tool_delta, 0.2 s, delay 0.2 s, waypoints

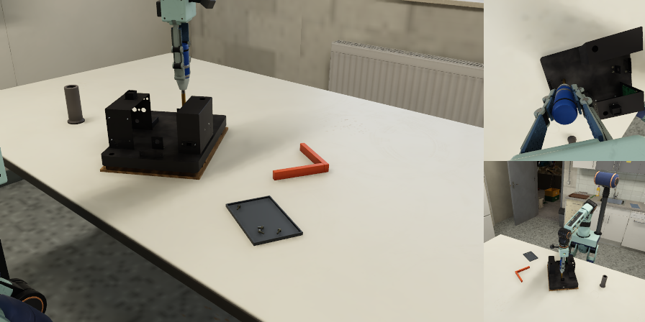R -150 333 1268, 0 100 0, -18 0 -98, 36. Base. Camera 514, 0 42 91, 100 0 0

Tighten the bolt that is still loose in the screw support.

R500500503499500499465 B500500500
